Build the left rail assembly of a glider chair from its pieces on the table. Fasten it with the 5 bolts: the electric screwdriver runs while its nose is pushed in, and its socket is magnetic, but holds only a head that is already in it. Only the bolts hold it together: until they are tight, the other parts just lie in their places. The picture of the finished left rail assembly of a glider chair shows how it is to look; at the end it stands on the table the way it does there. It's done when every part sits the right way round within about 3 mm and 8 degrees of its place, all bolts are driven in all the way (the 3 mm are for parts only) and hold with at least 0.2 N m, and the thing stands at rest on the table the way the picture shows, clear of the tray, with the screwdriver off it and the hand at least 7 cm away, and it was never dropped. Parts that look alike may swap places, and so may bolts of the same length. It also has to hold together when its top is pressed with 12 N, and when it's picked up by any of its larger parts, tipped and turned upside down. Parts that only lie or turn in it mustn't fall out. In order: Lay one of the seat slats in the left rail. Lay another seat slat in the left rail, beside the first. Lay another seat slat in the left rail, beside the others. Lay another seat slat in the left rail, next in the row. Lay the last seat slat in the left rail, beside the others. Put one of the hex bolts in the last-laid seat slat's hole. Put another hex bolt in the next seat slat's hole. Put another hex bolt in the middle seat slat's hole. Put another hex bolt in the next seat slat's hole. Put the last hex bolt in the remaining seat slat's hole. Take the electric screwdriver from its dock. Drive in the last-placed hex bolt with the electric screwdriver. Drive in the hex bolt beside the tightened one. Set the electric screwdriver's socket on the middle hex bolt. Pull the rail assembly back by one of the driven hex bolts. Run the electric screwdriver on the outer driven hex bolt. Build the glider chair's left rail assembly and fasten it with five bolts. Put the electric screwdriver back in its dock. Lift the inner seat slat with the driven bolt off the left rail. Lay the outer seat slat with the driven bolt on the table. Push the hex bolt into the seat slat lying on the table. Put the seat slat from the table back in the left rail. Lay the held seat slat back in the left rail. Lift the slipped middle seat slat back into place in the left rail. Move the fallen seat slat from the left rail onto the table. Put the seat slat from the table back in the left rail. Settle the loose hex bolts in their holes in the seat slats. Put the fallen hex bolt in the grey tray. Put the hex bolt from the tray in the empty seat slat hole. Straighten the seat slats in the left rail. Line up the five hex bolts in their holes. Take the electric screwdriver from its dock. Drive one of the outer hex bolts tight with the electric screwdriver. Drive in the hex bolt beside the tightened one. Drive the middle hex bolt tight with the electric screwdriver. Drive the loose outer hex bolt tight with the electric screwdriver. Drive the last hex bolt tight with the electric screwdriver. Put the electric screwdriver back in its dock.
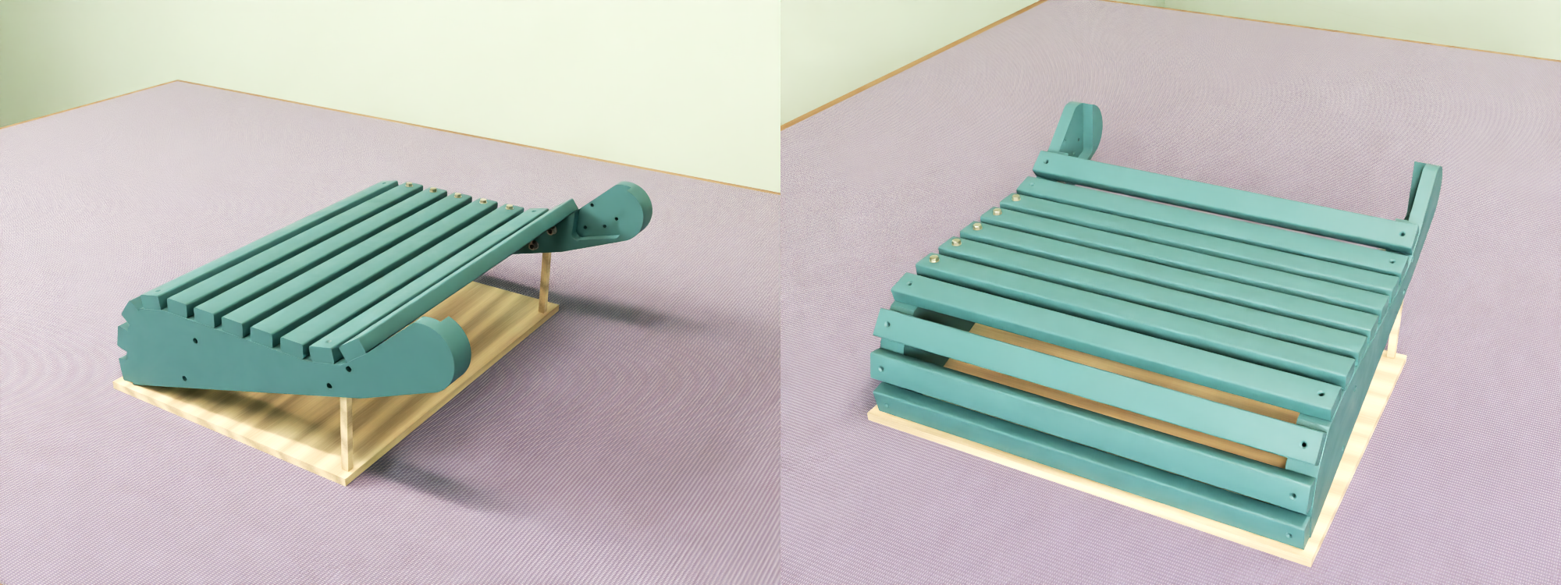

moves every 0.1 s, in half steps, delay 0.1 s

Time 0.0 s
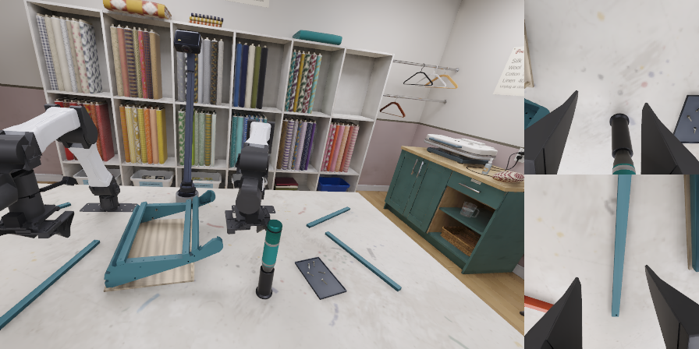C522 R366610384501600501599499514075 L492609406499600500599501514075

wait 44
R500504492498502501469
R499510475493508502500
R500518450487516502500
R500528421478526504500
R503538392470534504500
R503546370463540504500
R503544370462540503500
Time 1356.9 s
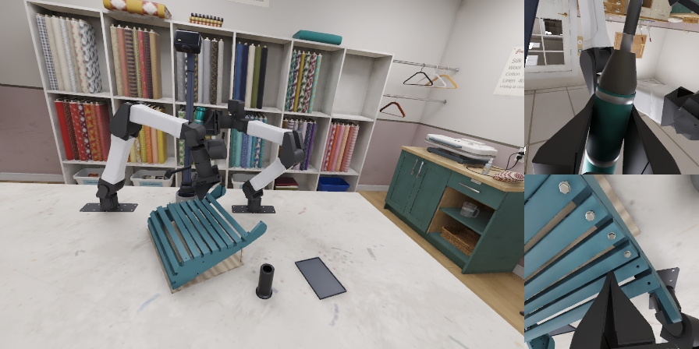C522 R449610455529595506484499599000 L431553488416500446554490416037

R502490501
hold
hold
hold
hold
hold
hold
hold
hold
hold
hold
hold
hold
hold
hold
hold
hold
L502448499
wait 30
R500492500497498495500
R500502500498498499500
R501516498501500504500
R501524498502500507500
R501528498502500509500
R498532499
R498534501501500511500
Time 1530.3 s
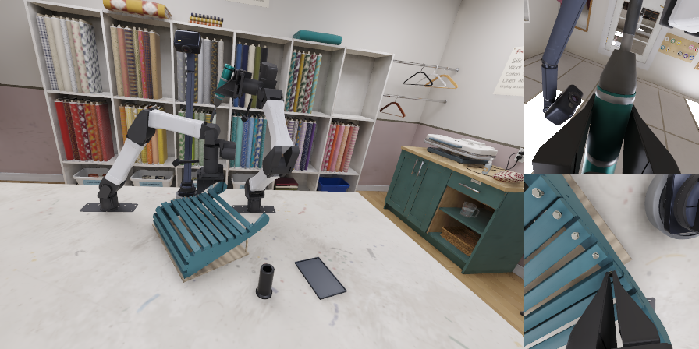C522 R443610469503600503476498597005 L452511498401488508491505401037

R501496504502474494500
R501496504501474496500
R501496504501474496500
R501496504499474496500
R501496504499474496500
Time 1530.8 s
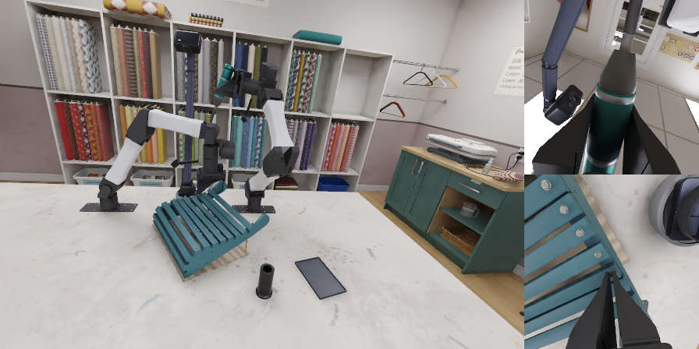C522 R443610469503600503466498594005 L452511498401488508491505401037

R501496504499476496500
hold
hold
hold
hold
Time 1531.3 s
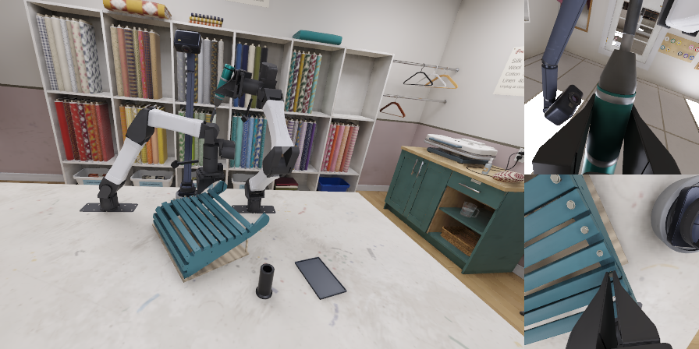C522 R443611469503600502458499591005 L452512498401488508491505401037

hold
hold
hold
hold
hold
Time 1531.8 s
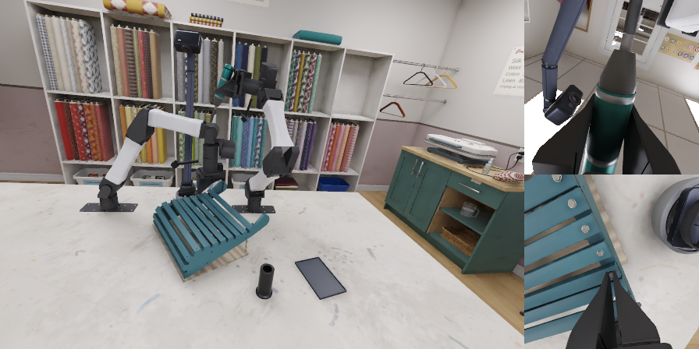C522 R443610469503600502457499590005 L452512498401488508491505401037

hold
hold
hold
hold
hold
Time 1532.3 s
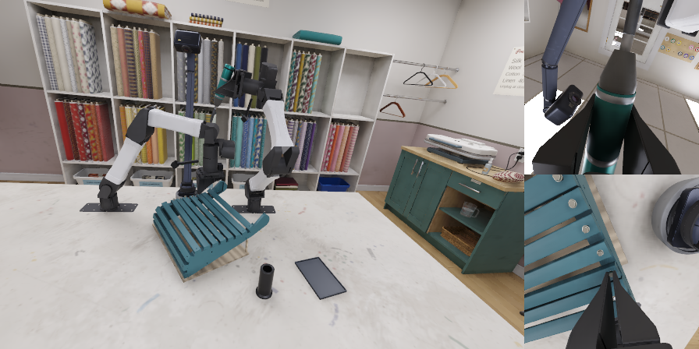C522 R443611469503600502457499590005 L452512498401488508491505401037

hold
hold
hold
hold
hold
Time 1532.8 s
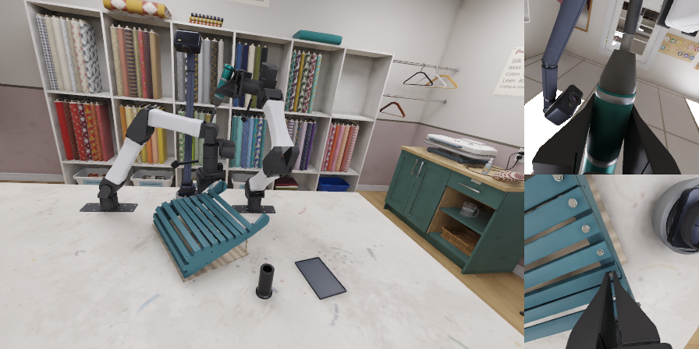C522 R444611469503600502456499590005 L452512498401488508491505401037

hold
hold
hold
hold
hold
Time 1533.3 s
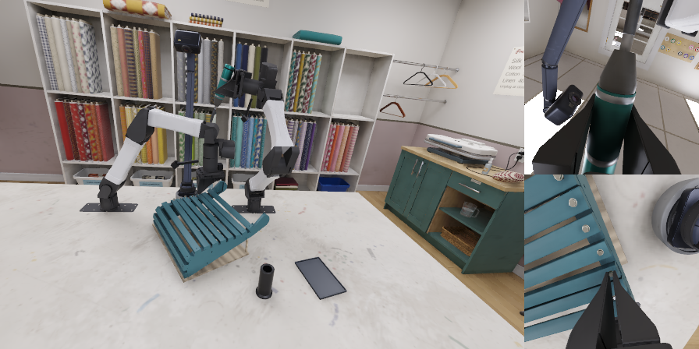C522 R444610469504600502456499590005 L452512498401488508491505401037

hold
hold
hold
hold
hold
